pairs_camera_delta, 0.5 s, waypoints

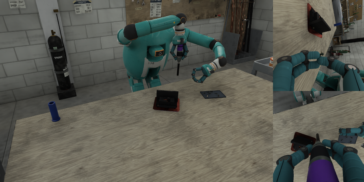R 276 -218 1221, 8 87 48, 97 -17 15, 21, tips 0 -20 145, 12 17 145, -12 20 145. L 396 -86 1317, -86 52 1, -50 -83 -23, 0, tips 0 5 129, 12 -6 130, -12 -4 130. Base. Camera 664, -3 -88 -47

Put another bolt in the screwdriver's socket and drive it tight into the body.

R: position x=+0 y=-1 z=-1 grip=-14 thumb thumb_x=+0 thumb_y=+29 thumb_z=-14 index index_x=+0 index_y=-19 index_z=-8 middle middle_x=+0 middle_y=-25 middle_z=-12 | L: position x=-82 y=-12 z=-13 rotation rx=-29.1 ry=-7.7 rz=+14.3 thumb thumb_x=+0 thumb_y=-2 thumb_z=-2 index index_x=+0 index_y=+2 index_z=-1 middle middle_x=+0 middle_y=+1 middle_z=-1 | base forward=+0 left=+0 turn_left=+0.0
